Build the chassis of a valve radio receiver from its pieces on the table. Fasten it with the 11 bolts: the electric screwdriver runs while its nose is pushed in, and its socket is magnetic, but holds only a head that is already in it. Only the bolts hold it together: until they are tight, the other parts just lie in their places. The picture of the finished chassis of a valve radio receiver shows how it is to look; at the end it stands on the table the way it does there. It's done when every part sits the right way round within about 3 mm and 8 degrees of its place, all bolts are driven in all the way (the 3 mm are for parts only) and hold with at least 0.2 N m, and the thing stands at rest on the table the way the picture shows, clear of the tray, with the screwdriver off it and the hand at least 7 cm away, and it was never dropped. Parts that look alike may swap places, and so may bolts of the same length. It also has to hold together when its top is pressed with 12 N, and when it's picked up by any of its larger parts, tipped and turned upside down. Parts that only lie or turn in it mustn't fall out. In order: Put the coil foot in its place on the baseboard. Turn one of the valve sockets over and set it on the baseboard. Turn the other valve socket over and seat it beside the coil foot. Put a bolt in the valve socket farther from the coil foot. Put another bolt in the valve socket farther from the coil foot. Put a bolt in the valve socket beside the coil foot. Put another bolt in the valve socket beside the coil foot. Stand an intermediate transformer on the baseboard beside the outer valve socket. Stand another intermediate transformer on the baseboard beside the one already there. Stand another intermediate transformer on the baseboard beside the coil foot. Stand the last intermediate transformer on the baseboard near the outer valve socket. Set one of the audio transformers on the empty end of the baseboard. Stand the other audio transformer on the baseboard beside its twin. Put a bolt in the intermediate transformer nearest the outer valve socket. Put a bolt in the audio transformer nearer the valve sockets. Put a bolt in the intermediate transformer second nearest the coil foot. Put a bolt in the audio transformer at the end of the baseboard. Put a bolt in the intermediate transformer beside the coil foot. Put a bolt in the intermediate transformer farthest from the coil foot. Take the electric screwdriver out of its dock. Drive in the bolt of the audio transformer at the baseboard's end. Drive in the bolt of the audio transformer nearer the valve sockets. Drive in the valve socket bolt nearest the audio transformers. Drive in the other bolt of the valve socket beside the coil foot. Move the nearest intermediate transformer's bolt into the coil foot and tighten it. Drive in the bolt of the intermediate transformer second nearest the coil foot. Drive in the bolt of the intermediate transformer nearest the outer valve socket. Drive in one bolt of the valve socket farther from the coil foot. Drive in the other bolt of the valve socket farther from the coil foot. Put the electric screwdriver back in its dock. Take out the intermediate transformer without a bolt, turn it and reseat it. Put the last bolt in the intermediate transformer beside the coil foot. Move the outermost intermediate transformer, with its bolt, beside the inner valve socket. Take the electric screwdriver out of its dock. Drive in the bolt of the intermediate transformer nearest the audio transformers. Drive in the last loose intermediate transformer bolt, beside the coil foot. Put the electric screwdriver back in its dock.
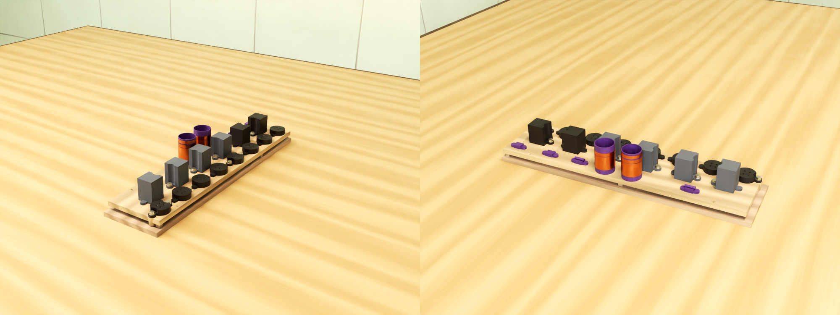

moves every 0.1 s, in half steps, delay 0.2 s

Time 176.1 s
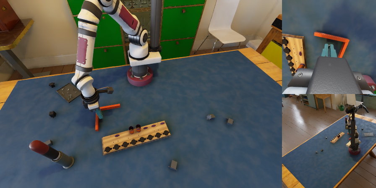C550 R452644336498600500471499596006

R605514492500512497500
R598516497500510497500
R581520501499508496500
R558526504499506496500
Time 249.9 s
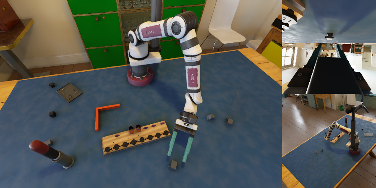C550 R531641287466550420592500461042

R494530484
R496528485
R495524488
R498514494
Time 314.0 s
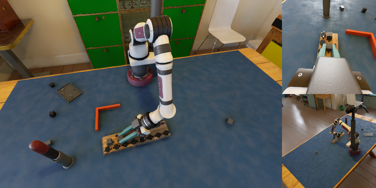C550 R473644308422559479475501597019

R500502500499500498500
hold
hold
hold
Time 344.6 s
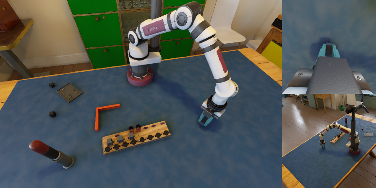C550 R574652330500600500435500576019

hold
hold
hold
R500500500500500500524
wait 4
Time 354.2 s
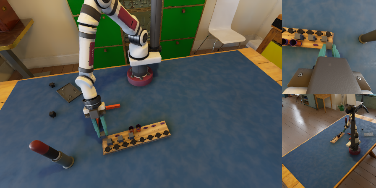C550 R456640311513586452403500474019

R500512500
hold
R500500500
hold
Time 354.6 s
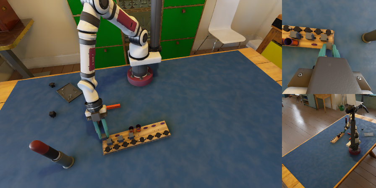C550 R456645311513587452403500474019

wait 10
R500502500
R500504500
R500504500
R502504499
R502504499
R500504500
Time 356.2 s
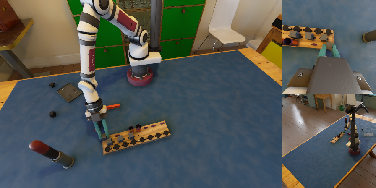C550 R456645311513586452403500474019

R500504500
R500504500
hold
hold
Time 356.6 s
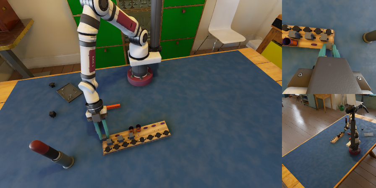C550 R456646311513586452403500474019

hold
hold
hold
hold
hold
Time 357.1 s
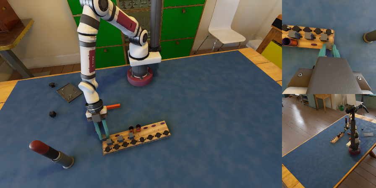C550 R456646311513586451403500474019

hold
hold
hold
hold
hold
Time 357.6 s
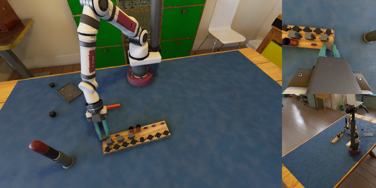C550 R456646311513586451403500474019

hold
hold
hold
hold
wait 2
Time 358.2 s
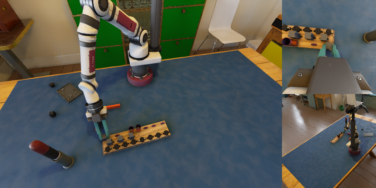C550 R456646311513586451403500474019

hold
hold
hold
hold
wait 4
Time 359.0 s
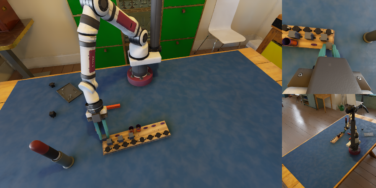C550 R456646311513586451403500474019

hold
hold
hold
hold
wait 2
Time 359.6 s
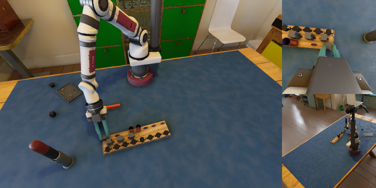C550 R456646311513586451403500474019

hold
hold
hold
hold
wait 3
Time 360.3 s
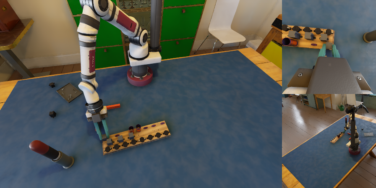C550 R456646311513586451403500474019

hold
R500502500500500500514
R500502500500500500510
hold
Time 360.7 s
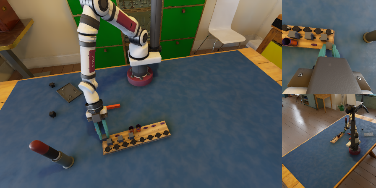C550 R456646311513586451403500474019

hold
R500494500
R500476500
R500456500
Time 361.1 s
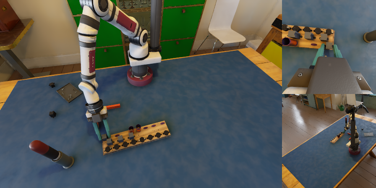C550 R456647311513586451403500474029

R500448500
R493450504
R465462514504500502500
R432476525508500501519
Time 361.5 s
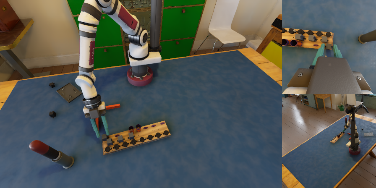C550 R456637311513586451403500474029

R411490537510500502500
R402502545511500504500
R400510546513500503500
R397514548514502504500
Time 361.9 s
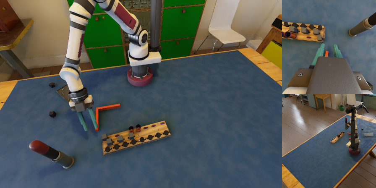C550 R441633317512589456403500474038

R396514547512502505500
R395514545512502505500
R395514545511500504500
R398516546511500504500
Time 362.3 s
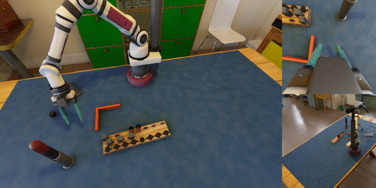C550 R419635327510593464403501475048

R399516547512502505500
R400516549512502505500
R400516546511502507500
R407516541509502505500
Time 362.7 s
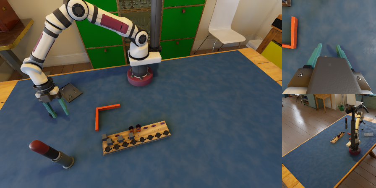C550 R397638338508596472403501475048

R425514531508500504500
R448510522505500503500
R472506510503500503500
hold
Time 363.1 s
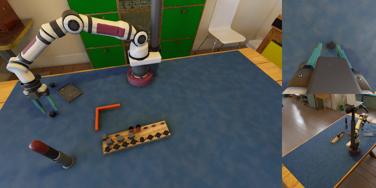C550 R378641347506598479403501476048

hold
hold
hold
hold
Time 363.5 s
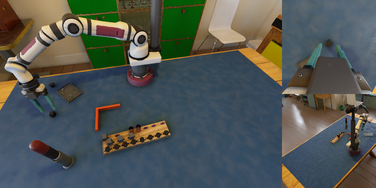C550 R377642347505598480403500476048

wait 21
R500502500500500500485
R499512498494502499500
R497520497490502498500
R500526497
R502530496497500500500
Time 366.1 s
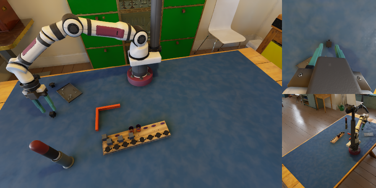C550 R377644346506597476403500477033

R502530496
R500524497
R500514497
hold
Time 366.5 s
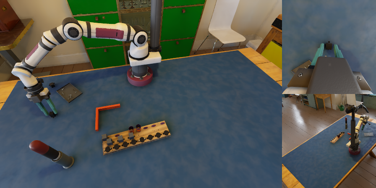C550 R377649346506597475403500477033

hold
R500498500500500500467
hold
hold
hold
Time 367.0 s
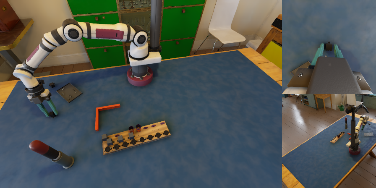C550 R377650345506597475403500477033

hold
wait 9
R505490496
R514468489500496500500
R531458472500488500500
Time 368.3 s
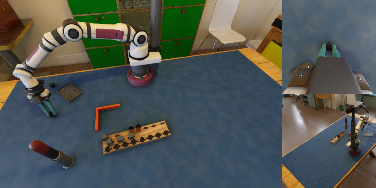C550 R377650345506597475403500477019

R553460448499480498500
R573468435500476497500
R582472433502474499500
R587478436499472498500
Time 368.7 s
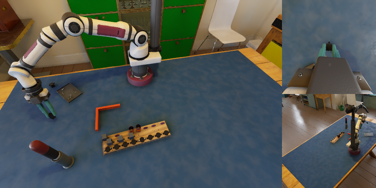C550 R386642337508597476406500467019

R593482439499470498500
R595486442500470497500
R596488447500472497500
R596488452499472498500
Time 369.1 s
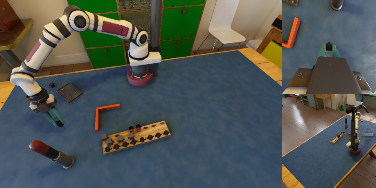C550 R405637324513597478415499448019

R600490454499470498500
R601490459500470497500
R603490464500470497500
R605492470499468498500
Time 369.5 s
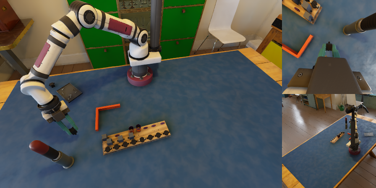C550 R425635314517597482428500431019

R605492476499468498500
R607494482500468497500
R611496487500468497500
R610498492502468499500
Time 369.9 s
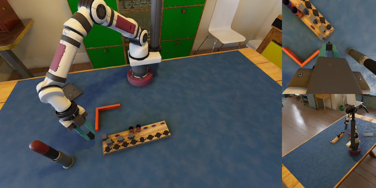C550 R448633308521597486445500416019

R608496499502468499500
R608498505500468497500
R609498509500466497500
R610502513500466497500
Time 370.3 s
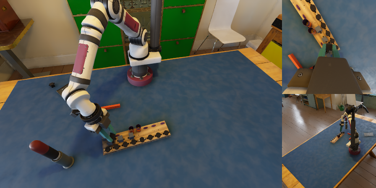C550 R471632306523597492466500406019

R608506517500466497500
R604510526500466497500
R599512532500464497500
R599514538502464499500
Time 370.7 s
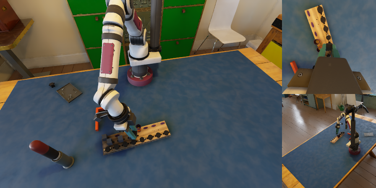C550 R494633310525597498491500400019

R599520545502466499500
R585526544500470497500
R562534534500476497500
R538536524500484497500
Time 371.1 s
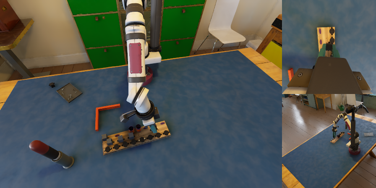C550 R515637318524597505516500401019

R517534512
R504522502500498500500
R500510500
hold
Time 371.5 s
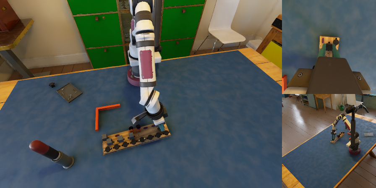C550 R522644322525597507526500403019

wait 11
R500502500
R502504499
hold
R502502499
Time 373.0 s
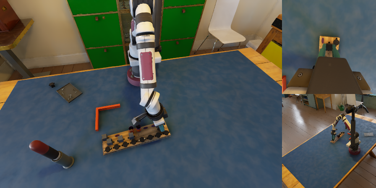C550 R522645322525597507526501403019

R503502500
R503504500
R500504500
R500504500
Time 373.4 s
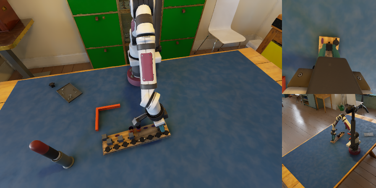C550 R522645322525597507526501403019

hold
hold
hold
hold
hold
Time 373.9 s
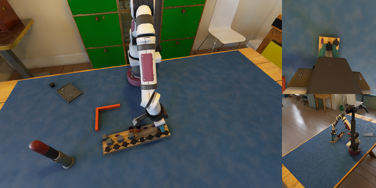C550 R522646322525597507526501403019

hold
hold
hold
hold
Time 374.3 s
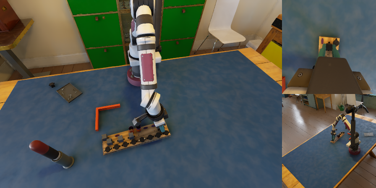C550 R522646322525597507526501403019

hold
hold
hold
hold
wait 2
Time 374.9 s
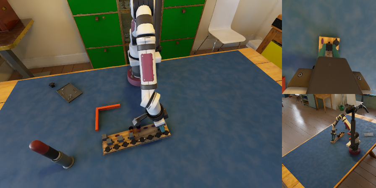C550 R522646322525597507526501403019

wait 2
R500498500
R499496498
hold
R500500500
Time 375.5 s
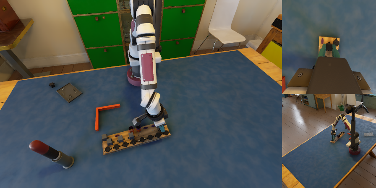C550 R522645322525597507526500403019

R501502502
R501504502
R500506500
hold
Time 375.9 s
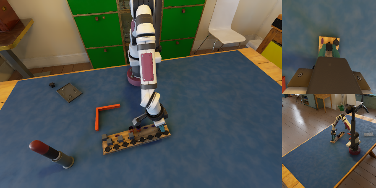C550 R522646322525597507526500403019

R500504500
hold
hold
hold
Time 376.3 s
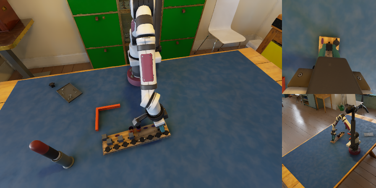C550 R522646322525597507526500403019

hold
hold
hold
hold
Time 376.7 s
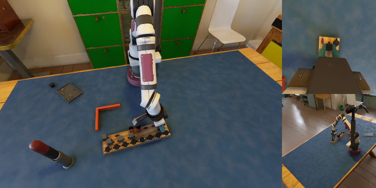C550 R522646322525597507526500403019

hold
hold
hold
hold
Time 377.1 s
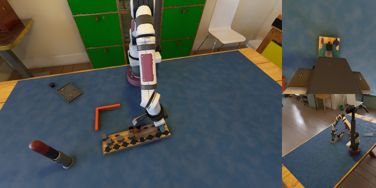C550 R522646322525597507526500403019

hold
hold
hold
hold
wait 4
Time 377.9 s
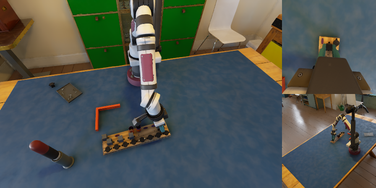C550 R522646322525597507526500403019

hold
hold
hold
hold
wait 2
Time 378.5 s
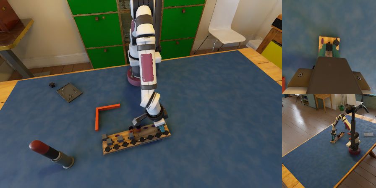C550 R522646322525597507526500403019

hold
hold
hold
hold
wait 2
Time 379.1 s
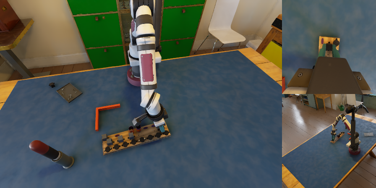C550 R522646322525597507526500403019

hold
hold
hold
hold
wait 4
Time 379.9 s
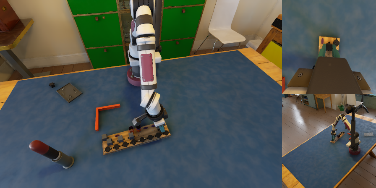C550 R522646322525597507526500403019

R500504500500500500514
R500504500500500500510
hold
hold
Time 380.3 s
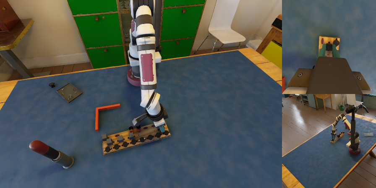C550 R522646322525597507526500403024

hold
R500486500
R500466500
R484454490498502504500
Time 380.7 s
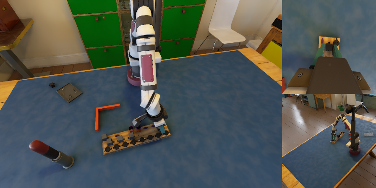C550 R522647322525597507526500403029

R460456476495506507500
R431466466493510511500
R407480465496514514518
R395488470498516517500
